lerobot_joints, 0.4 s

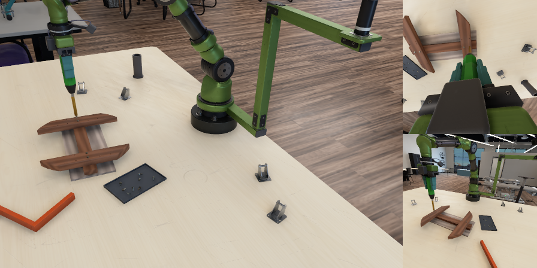R joints -1 30 -31 76 -13 92 -57, 451 -159 212, 0 -1 -100, 0 -100 1, 33. Camera 602 977 674, -42 -74 -54, -88 47 3
{"j1.pos": -1.0, "j2.pos": 30.4, "j3.pos": -30.6, "j4.pos": 76.1, "j5.pos": -12.7, "j6.pos": 92.2, "j7.pos": -56.6, "grip.pos": 36}

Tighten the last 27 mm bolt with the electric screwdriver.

{"j1.pos": -0.8, "j2.pos": 30.5, "j3.pos": -30.5, "j4.pos": 76.6, "j5.pos": -12.2, "j6.pos": 91.5, "j7.pos": -56.6, "grip.pos": 1}
